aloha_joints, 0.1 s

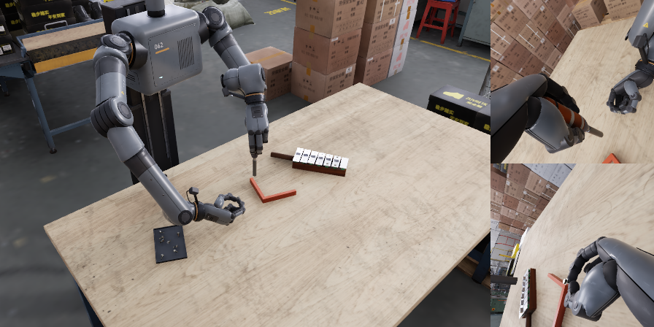R joints 65 51 -118 66 -128 -49 -39, 537 -127 76, -11 99 -3, 88 8 -46, 0, tips 18 39 107, 24 52 108, 6 45 64, -14 43 56. L joints 39 13 -39 108 26 -89 19, 547 -59 258, 1 4 -100, -76 65 2, 21, tips 16 -27 123, 25 -65 124, 6 -65 125, -14 -43 56. Torso joints 702. Base. Camera 1246 -891 991, -53 60 -59, 75 66 -1
[0.680, 0.228, -0.681, 1.882, 0.461, -1.561, 0.331, 0.22, 0.016, -0.027, 0.123, 0.025, -0.065, 0.124, 0.006, -0.065, 0.125, -0.014, -0.043, 0.056, 1.129, 0.898, -2.066, 1.152, -2.226, -0.858, -0.683, 0.00, 0.018, 0.039, 0.107, 0.024, 0.052, 0.108, 0.006, 0.045, 0.064, -0.014, 0.043, 0.056, 0.702, 0.000, 0.000, 0.000]

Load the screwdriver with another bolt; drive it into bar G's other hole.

[0.671, 0.218, -0.696, 1.863, 0.453, -1.538, 0.335, 0.07, 0.020, -0.058, 0.111, 0.025, -0.051, 0.119, 0.006, -0.049, 0.118, -0.013, -0.042, 0.057, 1.134, 0.738, -2.079, 0.913, -2.340, -1.043, -0.481, 0.00, 0.018, 0.042, 0.106, 0.025, 0.048, 0.105, 0.006, 0.045, 0.064, -0.013, 0.043, 0.056, 0.702, 0.000, 0.000, 0.000]
